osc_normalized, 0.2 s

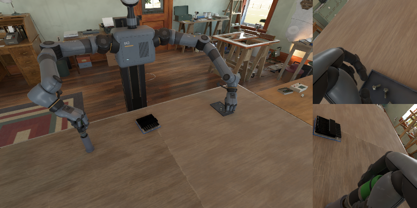R 539 -431 184, 0 0 -100, 48 88 0, 27, tips 17 17 124, 25 60 125, 6 61 125, -14 42 56. L 595 480 24, 0 0 -100, -87 49 0, 5, tips 17 -31 108, 25 -61 109, 6 -44 75, -13 -40 67. Base. Camera 1181 -288 722, -74 30 -60, 38 92 -2

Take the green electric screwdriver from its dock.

[0.002, -0.003, 0.214, 0.000, 0.000, 0.000, 0.75, 0.000, 0.000, 0.000, 0.000, 0.000, 0.000, 0.000, 0.000, 0.000, 0.000, 0.000, 0.000, 0.000, 0.000, 0.000, 0.000, 0.000, 0.000, 0.91, 0.000, 0.000, 0.000, 0.000, 0.000, 0.000, 0.000, 0.000, 0.000, 0.000, 0.000, 0.000, 0.000, 0.000, 0.000]
